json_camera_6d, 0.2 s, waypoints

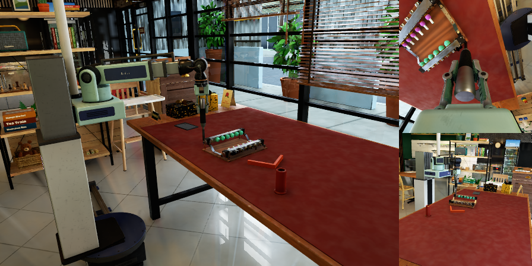R 16 -118 1563, 5 95 30, -100 6 -3, 29. Base. Camera 593, -4 -95 -31
{"arm": {"position": [0.016, -0.118, 1.563], "rotation": [0.044, 0.298, -0.954, -0.998, 0.063, -0.026], "gripper": 0.029}, "base": [0.000, 0.000, 0.000]}

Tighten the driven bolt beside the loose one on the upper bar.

{"arm": {"position": [0.016, -0.112, 1.565], "rotation": [0.044, 0.298, -0.954, -0.998, 0.063, -0.026], "gripper": 0.001}, "base": [0.000, 0.000, 0.000]}
